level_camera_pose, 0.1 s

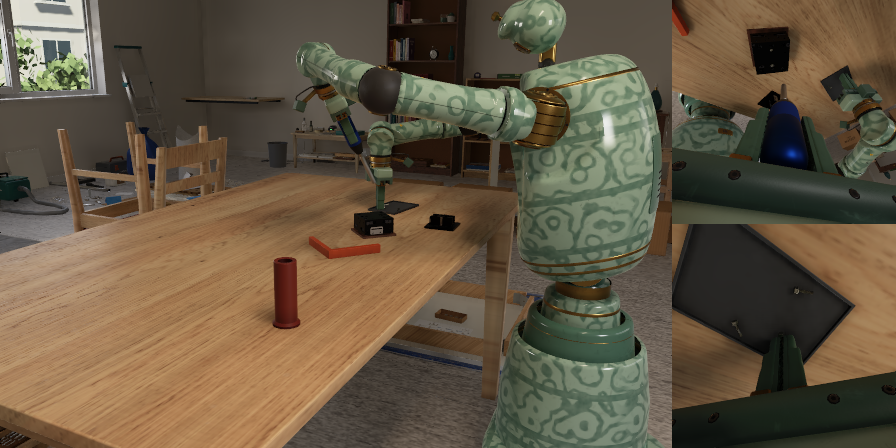R 135 412 1838, 1 100 0, 16 0 -99, 2. L 37 164 1528, 40 86 33, -13 -31 94, 34. Base. Camera 427, 0 25 97, 100 0 0
R534603709501600500516500401002 L509541632540586533487469594034 B500500500

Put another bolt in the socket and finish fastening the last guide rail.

R534603710501600500516500401003 L509541632540586533487469594000
